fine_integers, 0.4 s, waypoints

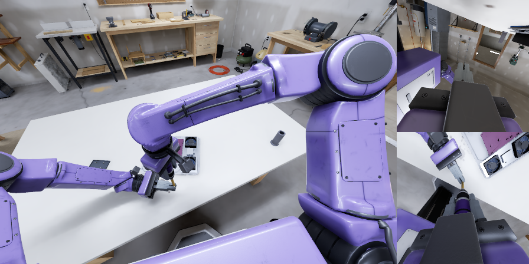R 326 34 261, 0 0 -100, 78 -63 0, 32. L 328 42 107, -33 -95 0, 95 -33 0, 3. Base. Camera 126 -17 655, 64 -15 -75, -22 -97 0
32603,3377,26129,28347,13531,-32,3217,32816,4206,10654,14469,10307,-14495,263,0,0,0

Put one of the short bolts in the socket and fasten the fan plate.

32585,3383,26218,28346,13530,-27,13,32878,4258,11669,14471,10295,-14490,552,-2,-1,0
